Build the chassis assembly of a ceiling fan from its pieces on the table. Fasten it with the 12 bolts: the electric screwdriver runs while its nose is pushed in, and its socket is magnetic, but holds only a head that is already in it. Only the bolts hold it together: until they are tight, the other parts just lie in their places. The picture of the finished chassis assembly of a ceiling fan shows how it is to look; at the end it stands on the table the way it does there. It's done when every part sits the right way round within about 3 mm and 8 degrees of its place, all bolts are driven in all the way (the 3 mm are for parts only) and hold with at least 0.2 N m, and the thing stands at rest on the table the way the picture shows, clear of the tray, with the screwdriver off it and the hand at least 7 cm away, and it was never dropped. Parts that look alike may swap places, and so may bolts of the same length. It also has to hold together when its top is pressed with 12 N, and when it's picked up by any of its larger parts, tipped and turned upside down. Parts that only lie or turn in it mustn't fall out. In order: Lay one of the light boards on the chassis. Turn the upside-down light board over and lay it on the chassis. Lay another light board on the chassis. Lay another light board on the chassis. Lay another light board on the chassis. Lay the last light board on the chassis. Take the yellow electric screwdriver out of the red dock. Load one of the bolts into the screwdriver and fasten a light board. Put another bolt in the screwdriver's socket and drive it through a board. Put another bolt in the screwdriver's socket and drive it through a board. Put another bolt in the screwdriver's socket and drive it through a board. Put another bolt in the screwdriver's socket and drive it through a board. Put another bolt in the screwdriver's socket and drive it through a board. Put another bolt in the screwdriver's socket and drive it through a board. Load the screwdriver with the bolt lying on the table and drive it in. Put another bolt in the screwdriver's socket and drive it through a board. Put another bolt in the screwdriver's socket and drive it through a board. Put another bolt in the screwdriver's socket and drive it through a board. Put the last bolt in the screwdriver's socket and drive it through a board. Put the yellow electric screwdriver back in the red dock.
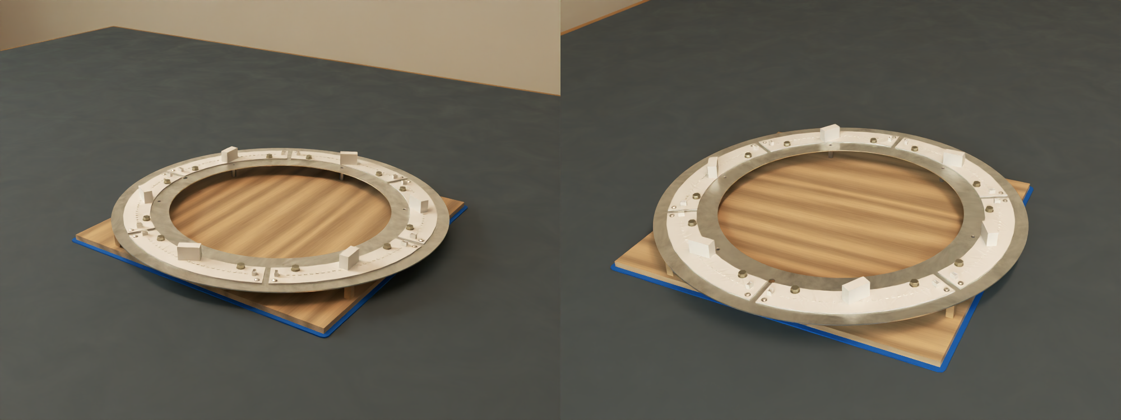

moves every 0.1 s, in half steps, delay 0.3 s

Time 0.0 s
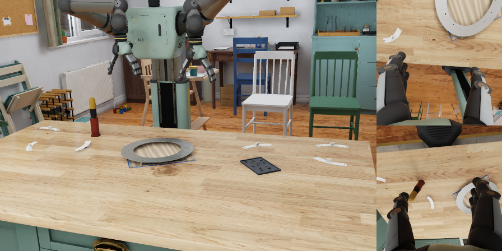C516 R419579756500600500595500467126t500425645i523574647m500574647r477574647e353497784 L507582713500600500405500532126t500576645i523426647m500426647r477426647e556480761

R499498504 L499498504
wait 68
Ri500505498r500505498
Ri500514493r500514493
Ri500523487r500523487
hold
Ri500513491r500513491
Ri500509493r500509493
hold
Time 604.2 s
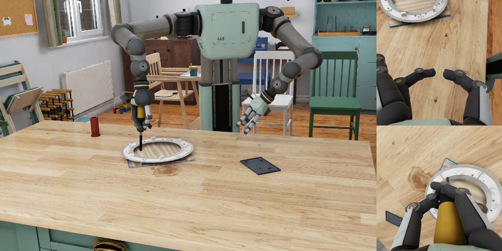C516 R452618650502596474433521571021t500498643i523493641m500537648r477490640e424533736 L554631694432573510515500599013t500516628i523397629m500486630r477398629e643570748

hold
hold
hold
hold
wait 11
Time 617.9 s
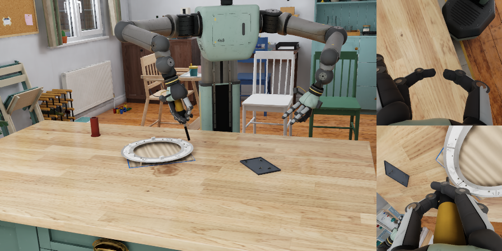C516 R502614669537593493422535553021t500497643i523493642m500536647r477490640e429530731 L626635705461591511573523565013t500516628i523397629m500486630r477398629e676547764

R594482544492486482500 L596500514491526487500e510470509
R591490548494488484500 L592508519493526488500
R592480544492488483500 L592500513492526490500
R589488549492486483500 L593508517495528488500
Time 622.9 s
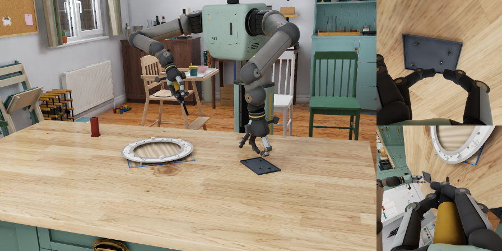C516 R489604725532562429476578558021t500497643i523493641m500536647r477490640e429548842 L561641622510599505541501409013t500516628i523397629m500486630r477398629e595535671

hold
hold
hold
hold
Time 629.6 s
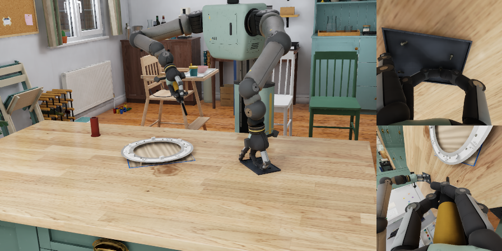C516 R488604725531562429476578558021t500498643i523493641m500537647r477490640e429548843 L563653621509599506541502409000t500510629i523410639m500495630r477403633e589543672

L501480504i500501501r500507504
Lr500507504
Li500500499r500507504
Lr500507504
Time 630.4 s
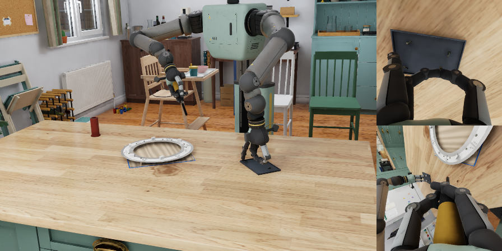C516 R488604725531562428476578558021t500498643i523493641m500537647r477490640e429548843 L563648621509599505541501409000t500510629i523416643m500495630r477419644e592540671

R501500502 L493482511r500502501
L482472522503492503500
R500500500 L472470536509484504500r500501500
R500500500 L458476551515472506500
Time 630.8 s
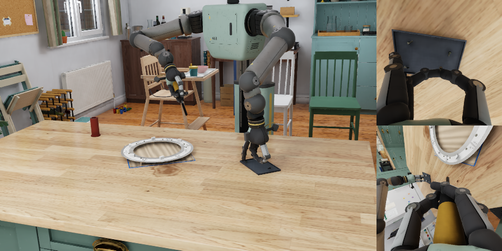C516 R489604725531562429476578558021t500498643i523493641m500537647r477490640e429548843 L561646622509599506542502409000t500510629i523416643m500496630r477422645e593539671

R502502499 L446484567521462505500
R502504499 L439490577526456504500e475510502
R500502498 L436496581530452503500e473508501
R502502499 L434498582532450502500e468508502
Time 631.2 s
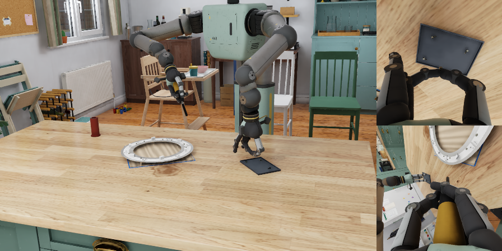C516 R489605724531562429476578558021t500498643i523493641m500537647r477490640e429549842 L551642634502598519561514422000t500510629i523416643m500496630r477423645e593538671

R502502499 L434498582533452500500t500496498
R502500499 L433498584535452499500e469520507
R502504499 L435502585536454495500e467522506
R503502497 L432500582537456491500
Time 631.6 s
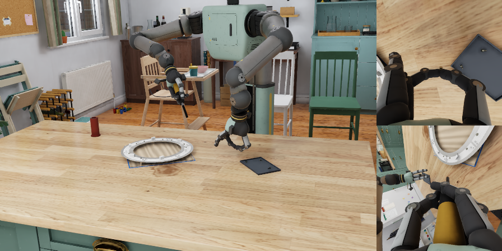C516 R489606723531562429476578558021t500498643i523493641m500537647r477490640e430550841 L536642651490591541584529455000t500510629i523416643m500496630r477422645e589540671

R502504499 L431502584540456489500
R500502498 L430502581542458488500e462536513
R502502499 L431500584543460486500
R502502499 L431490584541464484500
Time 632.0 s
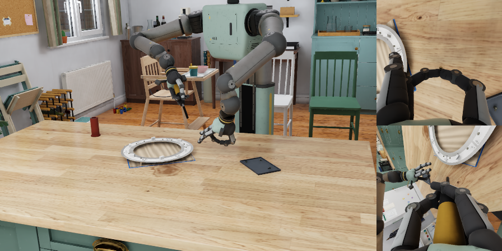C516 R490607722531562429476578558021t500498643i523493641m500537647r477490640e430551839 L521642669480578560595530494000t500510629i523416643m500496630r477422645e583546673

R502500499 L434482580542466482500e464532520
R502502499 L439478579542470482500
R502502500 L445476577535476484500
R501502502 L459484566526484488500
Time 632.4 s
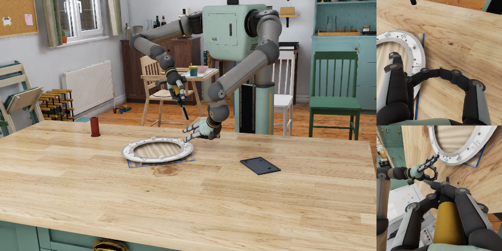C516 R490608721531562429476578558021t500498643i523493641m500537647r477490640e430551838 L508641685472562573596516523000t500510629i523416643m500496630r477422645e576554676

R502500500 L470490552516490494500e496520509
L483494535507496498500
L491494520
L497498512
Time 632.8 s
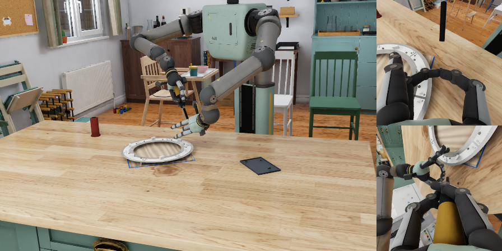C516 R490608721531562428476578558021t500498643i523493641m500537647r477490640e430552838 L498637699467549581593500538000t500510629i523416643m500496630r477422645e575560679

hold
hold
hold
hold
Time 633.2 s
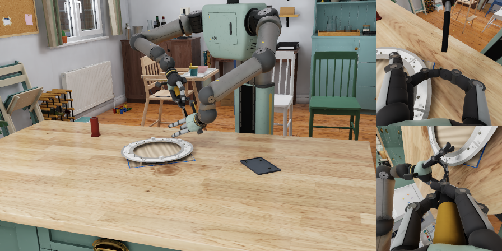C516 R490609721531562428476578558021t500498643i523493641m500537647r477490640e430552838 L496637701467549581593500538000t500510629i523416643m500496630r477422645e575560679

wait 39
L502492507
L503486513
L502482517
L498480518
L498484516
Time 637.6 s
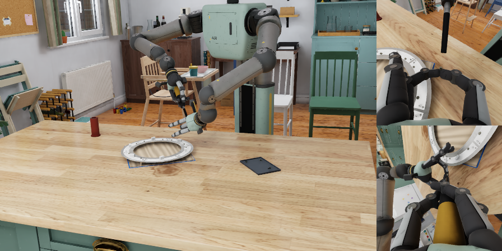C516 R490609721531562428476578558021t500498643i523493641m500537647r477490640e430552838 L496636702467549581593500538000t500510629i523416643m500496630r477422645e577560679

L499488514
L497490512
L498490508
L500490508
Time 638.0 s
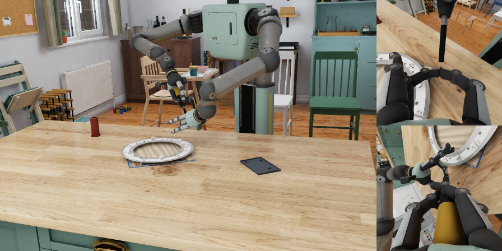C516 R490609721531562428476578558021t500498643i523493641m500537647r477490640e430552838 L496632705467549581593500538000t500510629i523416643m500496630r477422645e580561678

L500492508
hold
L499498506
hold
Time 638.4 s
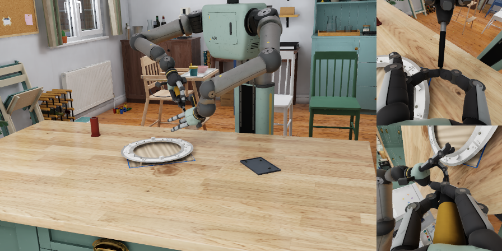C516 R490609721532562428476578558021t500498643i523493641m500537647r477490640e430552838 L495631706467549581593500538000t500510629i523416643m500496630r477422645e581561678

L499498506
R500498500504508493500 L501496504491500496500
R498498500506518483500 L501496504478500490500
R496498499508524477500 L501494502472500489500
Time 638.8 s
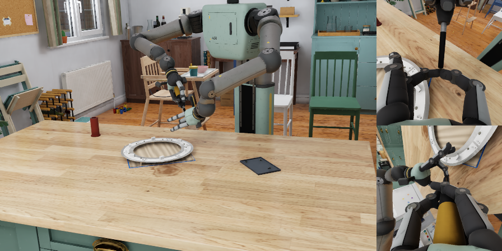C516 R490609721531562429476578558021t500498643i523493641m500537647r477490640e430552838 L495631707467549581593500538000t500510629i523416643m500496630r477422645e581561678

R496496501510526476500 L501494502470500488500
R496498499511530474500 L501494502474500489500m500507495
R496500499511532472500 L501494502479500493500
R496500501512534470500 L501494502486500497500
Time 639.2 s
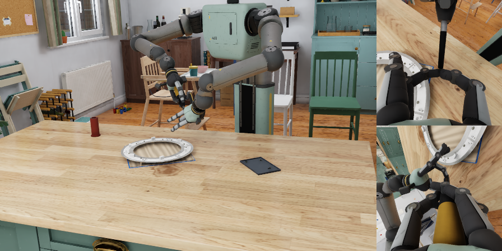C516 R489608720529563428501575566021t500498643i523493641m500537647r477490640e431553839 L495631706472567569593500538000t500509629i523416643m500496630r477422645e584558677

R494500500512534468500 L501496502494500499500
R495502503513536466500 L501498502
R493502502515540465500
R495502503515540465500
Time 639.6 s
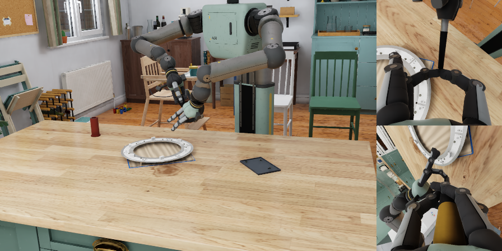C516 R488609720526563427531567568021t500498643i523493641m500537647r477490640e432556839 L495631706474573563593500538000t500509629i523416643m500496630r477422645e584556676

R495502503515538465500
R497502503515538465500
R497502505515536467500e501504494
R497500505510526478500
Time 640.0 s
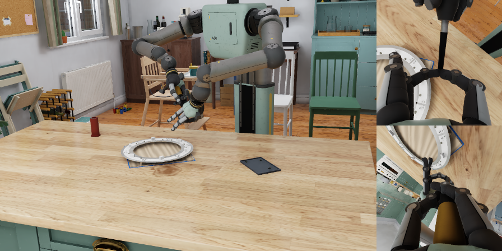C516 R486610720521565427565546560021t500498643i523493641m500537647r477490640e433559839 L495631706474573563593500538000t500509629i523416643m500495630r477422645e584556676

hold
R500498502500502498500
hold
hold
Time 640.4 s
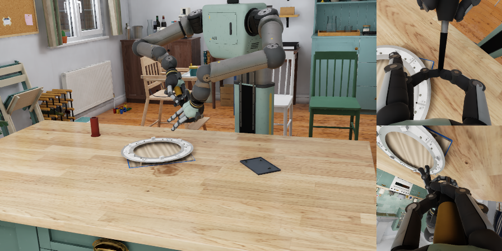C516 R485611721519566428582530549021t500498643i523493641m500537647r477490640e433559839 L495631706474573563593500538000t500509629i523416643m500496630r477422645e584556676

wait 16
R501496502 Lt500497498i500496497m500506496
Lt500499500i500499499m500502499
Lt500501500i500499500m500499500
hold
Lt500502500m500499500
Lm500498500
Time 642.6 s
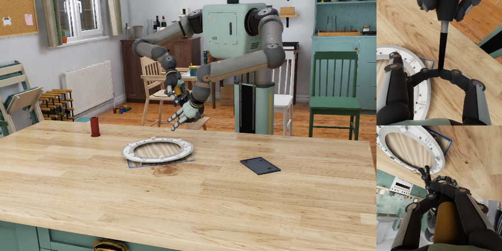C516 R485611721519566428582530549021t500498643i523493641m500537647r477490640e433559839 L495631706474573563593500538000t500510629i523418644m500495630r477422645e584556676

Lt500504500i500496498m500495500r500495498
Lt500506500i500492495m500492500r500489494
Lt500505500i500491494r500484491
Lt500502500i500488491r500484490
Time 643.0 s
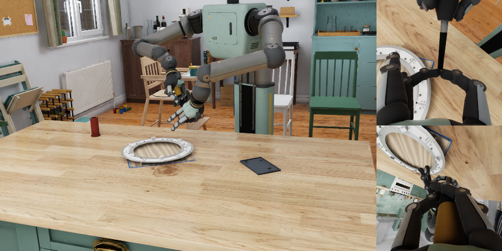C516 R485611721519566428582530549021t500498643i523493641m500537647r477490640e433559839 L495631706474573563593500538001t500512629i523415643m500493630r477422645e584556676

Li500491493r500486490
Li500495496r500491493
Li500496497r500494495
R500494506 Li500496497
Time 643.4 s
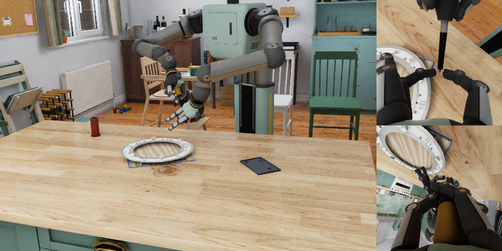C516 R485611721519566428582530549021t500498643i523493641m500537647r477490640e433559839 L495631706474573563593500538011t500515629i523404635m500486631r477402633e584556676

R498490510
R494484515 Li500496496r500499499
R496480517
R496482516 Li500496496
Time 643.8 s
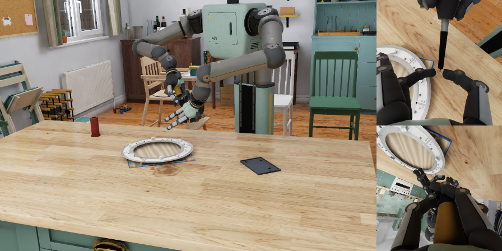C516 R485610722519566428582530549021t500498643i523493641m500537647r477490640e433559840 L495631706474573563593500538011t500515629i523401633m500486631r477398630e584556676

R497488512 Li500497498
hold
Li500496496
R501498502 Li500498498
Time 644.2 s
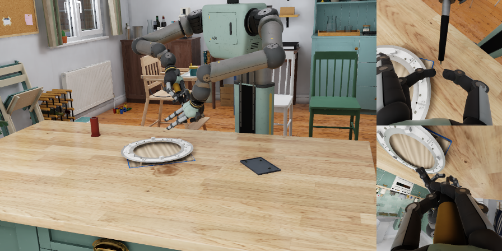C516 R484607724519566428582530549021t500498643i523493641m500537647r477490640e432557842 L495631706474573563593500538011t500515629i523401632m500486631r477398629e584556676

hold
hold
hold
hold
hold
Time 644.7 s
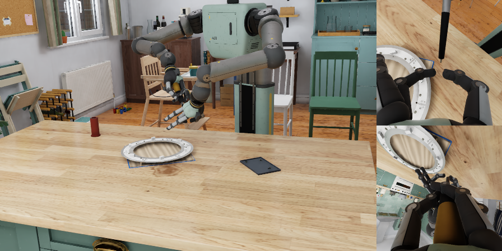C516 R484607724519566428582530549021t500498643i523493641m500537647r477490640e432557842 L495631706474573563593500538011t500515629i523398629m500486631r477398629e584556676

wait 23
L502500500
L506508493
L513516481498502501500
L525522465492510506500
L539524450485520511500
L553520437477532517500
L564512427472542522500e520464486
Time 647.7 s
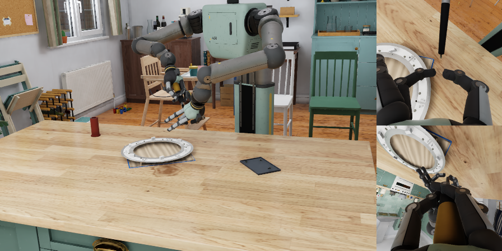C516 R484607724519566428582530549021t500498643i523493641m500537647r477490640e432557842 L498634702475574562594503535011t500515629i523398629m500486631r477398629e585556676

L569506424467548523500
R501496502 L571502423466554522500
L571502425468556521500
L571502425468558519500
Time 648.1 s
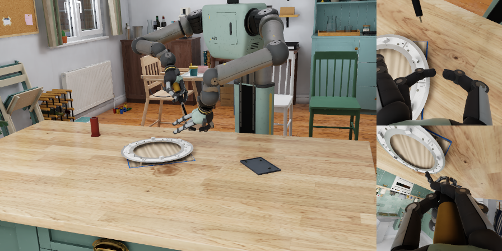C516 R484607724519566428582530549021t500498643i523493641m500537647r477490640e432557842 L509638688479581555598519509011t500515629i523398629m500486631r477398629e590549673

L571500423469560517500
L570500427470560513500
L572500427472562512500e513470497
L570500427473562510500
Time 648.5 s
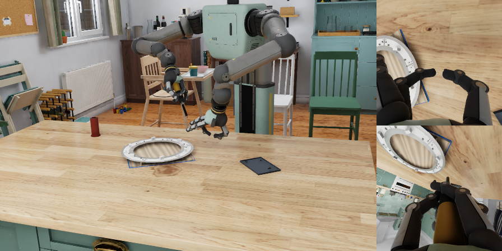C516 R484607724519566428582530549021t500498643i523493641m500537647r477490640e432557842 L524639671486590542588531463011t500515629i523398629m500486631r477398629e596543672

L571500425473564508500
L572502427476564504500
L572500425477566500500
L568502426480566499500
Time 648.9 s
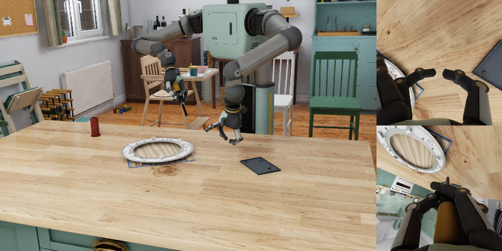C516 R484607724519566428582530549021t500498643i523493641m500537647r477490640e432557842 L540639654494596527558526423011t500515629i523398629m500486631r477398629e601537671

L569502424480566497500
L568504426481564495500e500486498
L562512435483558494500
L553518445487548495500
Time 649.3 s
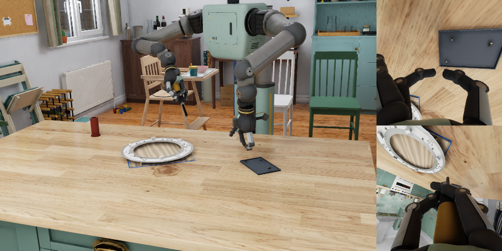C516 R484607724519566428582530549021t500498643i523493641m500537647r477490640e432557842 L555640637503599513513513402011t500515629i523398629m500486631r477398629e603534671

L541522461491532496500
L530526472495520497500
L514522487497510497500
L503514497
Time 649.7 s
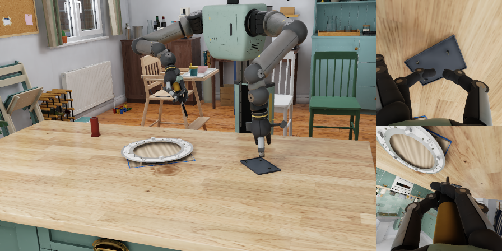C516 R484607724519566428582530549021t500498643i523493641m500537647r477490640e432557842 L569645622509600500472502404011t500515629i523398629m500486631r477398629e603534671

L501506502
hold
hold
hold
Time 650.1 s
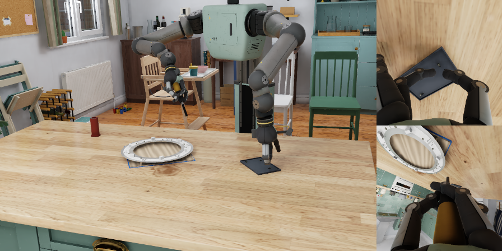C516 R484607724519566428582530549021t500498643i523493641m500537647r477490640e432557842 L571649620510599498468502405011t500515629i523398629m500486631r477398629e602536671

hold
hold
hold
hold
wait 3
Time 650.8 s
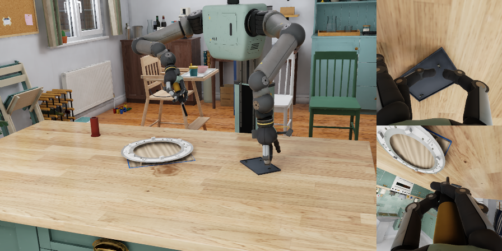C516 R484607724519566428582530549021t500498643i523493641m500537647r477490640e432557842 L571649620510599498468501405011t500515629i523398629m500486631r477398629e602536671

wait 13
L500500502
L500506502
L499516504
L501522504500498500500
L503520503
L501514502
L499508504
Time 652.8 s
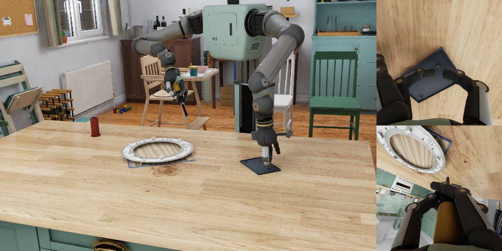C516 R484607724519566428582530549021t500498643i523493641m500537647r477490640e432557842 L571652620510599498468502405011t500515629i523398629m500486631r477398629e600538671

L499502504
L500500502
Lt500498500m500502500
Lt500496500m500505500
